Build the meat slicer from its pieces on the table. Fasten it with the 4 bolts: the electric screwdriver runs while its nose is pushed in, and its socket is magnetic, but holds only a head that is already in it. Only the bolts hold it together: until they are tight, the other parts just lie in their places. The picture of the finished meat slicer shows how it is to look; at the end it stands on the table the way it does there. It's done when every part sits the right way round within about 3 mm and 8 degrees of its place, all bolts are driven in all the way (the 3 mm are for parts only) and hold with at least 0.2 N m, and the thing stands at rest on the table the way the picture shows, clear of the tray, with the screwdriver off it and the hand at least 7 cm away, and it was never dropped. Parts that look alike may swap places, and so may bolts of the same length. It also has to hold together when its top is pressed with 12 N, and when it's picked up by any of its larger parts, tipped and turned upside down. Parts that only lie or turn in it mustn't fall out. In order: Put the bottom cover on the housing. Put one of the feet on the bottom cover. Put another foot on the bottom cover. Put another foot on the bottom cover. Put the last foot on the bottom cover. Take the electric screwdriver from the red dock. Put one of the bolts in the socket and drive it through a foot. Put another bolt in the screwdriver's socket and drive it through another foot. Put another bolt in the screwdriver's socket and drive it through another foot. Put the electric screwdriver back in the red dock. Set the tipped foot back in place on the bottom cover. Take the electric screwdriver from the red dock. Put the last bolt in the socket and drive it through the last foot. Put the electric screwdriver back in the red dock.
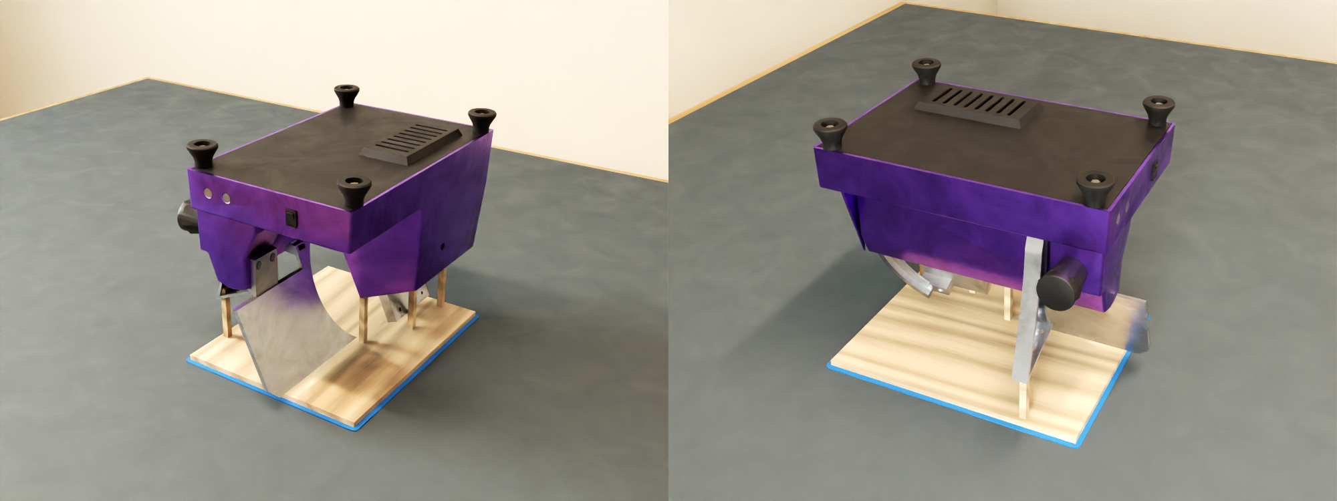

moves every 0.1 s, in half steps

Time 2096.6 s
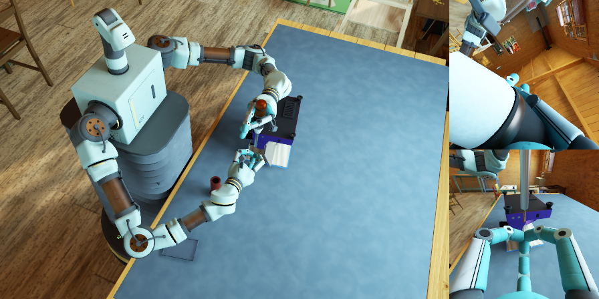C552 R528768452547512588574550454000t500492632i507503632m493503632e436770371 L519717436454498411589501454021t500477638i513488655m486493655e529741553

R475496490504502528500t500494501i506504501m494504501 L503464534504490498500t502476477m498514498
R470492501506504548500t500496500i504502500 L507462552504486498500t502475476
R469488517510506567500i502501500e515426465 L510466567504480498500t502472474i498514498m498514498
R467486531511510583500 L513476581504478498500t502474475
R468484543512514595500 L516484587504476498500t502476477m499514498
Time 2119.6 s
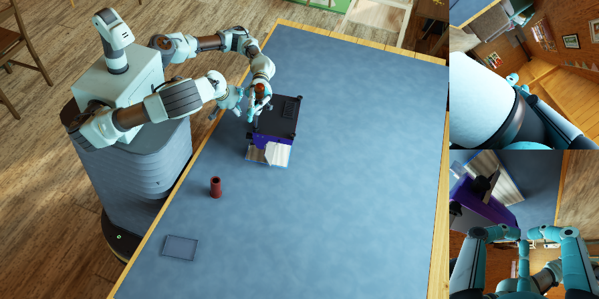C552 R513760507537582544461471587013t500485633i513507632m487508633e472673426 L526729465482500402598498482022t500480640i514487656m484492656e514744588

Lt502475477m502515497
Lt502475477
Lt502474476i499513498
Lt502475477
Lt502475477i499513498
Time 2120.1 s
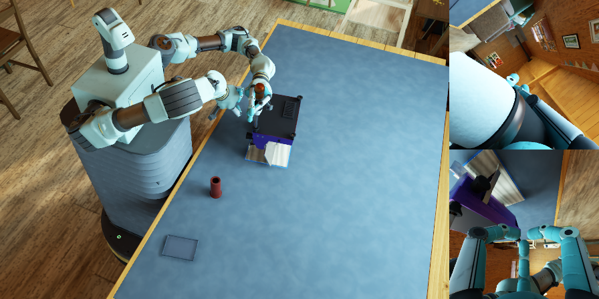C552 R513760507537582544461471587013t500485633i513507632m487508633e472673426 L526729465482500402598498482021t500480640i513488655m484492656e514744588

Lt502475478
Lt502476478i500512498m502515497
Lt502473476
Lt502472475
Lt502473475
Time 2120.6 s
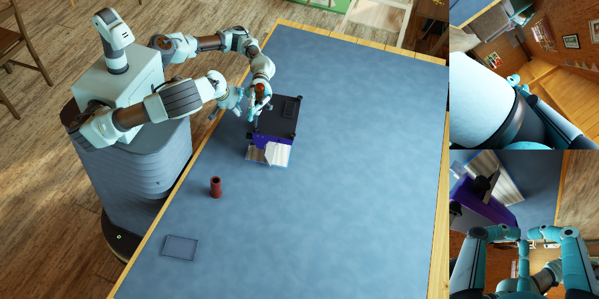C552 R513760507537582544461471587013t500485633i513507632m487508633e472673426 L526729465482500402598498482020t500479640i511489654m485492656e514744588

Lt502474476i502511499m502515496
Lt502477478
Lt502477479
Lt502477479i502511500m501514497
Lt502476478m500514497e495526492
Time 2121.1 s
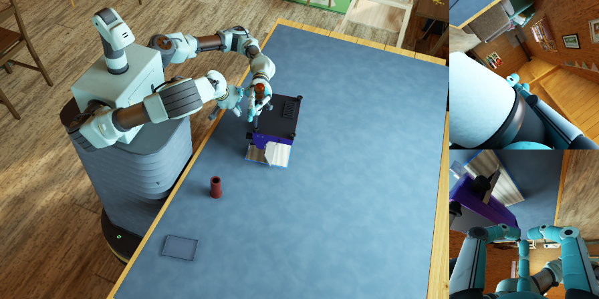C552 R513760507537582544461471587013t500485633i513507632m487508633e472673426 L526729465482500402598499482016t500484643i514487656m488494654e514744588

Lt502473476i501512499
Lt502472476
Lt502473475m499513498
Lt502473476i500513498m498512499
Lt502472475i499513498
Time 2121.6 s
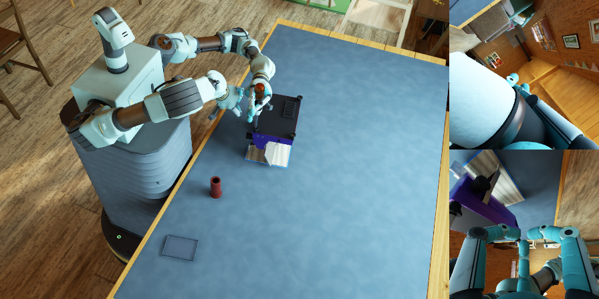C552 R513760507537582544461471587013t500485633i513507632m487508633e472672426 L526729465482500402598499482019t500481641i514487656m487494654e514746588

Lt502474476m497512499
Lt502472474m497512499
Lt502472474
Lt502474475m499513498
Lt502476477m500514498
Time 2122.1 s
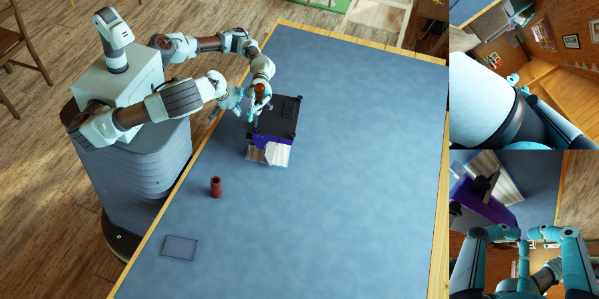C552 R513760507537582544461471587013t500485633i513507632m487508633e472672426 L526729465482500402598498482026t500477638i513487655m481490657e514746588

Lt502477478m501514498
Lt502477478
Lt502475477m503515497
Lt502476478m504516497
Lt502475477m504515497
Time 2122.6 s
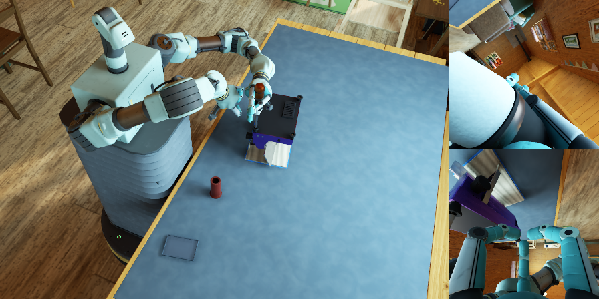C552 R513760507537582544461471587013t500485633i513507632m487508633e472672426 L526729465482500402598498482022t500482642i513488655m481490657e514746588

L498504500t502473475m503515496
L498506500t502473475i499513498
L498506502t502474476m505515496
L496504502t502477479m503514496
L496504502t502476478m501513497
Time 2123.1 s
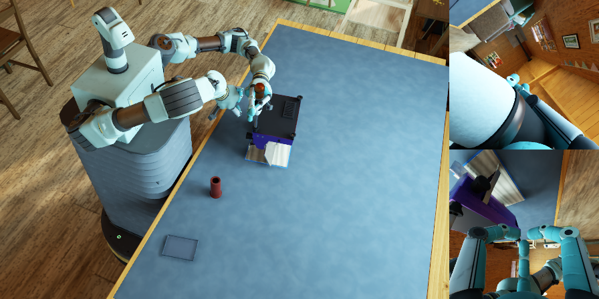C552 R513760507537582544461471587013t500485633i513507632m487508633e472672426 L526729466482500402598499482016t500482642i512488655m487494654e513746588

Lt502473475m500512498
L494504501t502472476i501512499
L492504499t502473476
L492504497t502474476m499512498
L493502495t502471475m501512498
